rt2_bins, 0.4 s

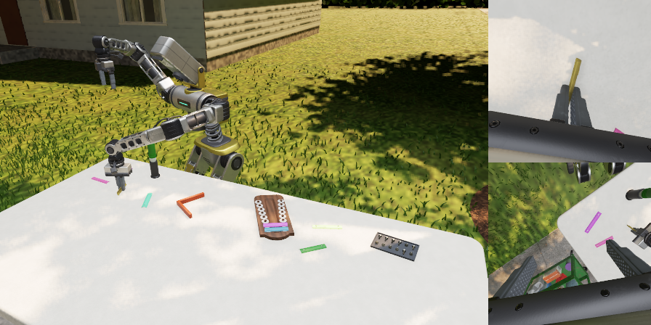R 376 -275 422, 0 0 -100, 0 100 0, 110. L 530 57 12, 0 0 -100, 69 -72 0, 5. Base. Camera 1077 1545 835, -60 -67 -43, -74 67 -2

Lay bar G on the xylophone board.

0 128 128 128 128 128 128 0 127 129 147 128 128 128 241 128 128 128
